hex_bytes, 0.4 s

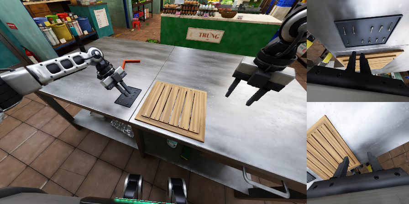R 295 258 251, 0 100 0, 77 0 -63, 54. L -132 368 388, 53 83 -16, 56 -21 80, 12. Base. Head 4 48. Camera 1189, 0 75 66, 100 0 0

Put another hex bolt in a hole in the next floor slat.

8008008008008008008189EA86A7C08C5547583E37800800800800800
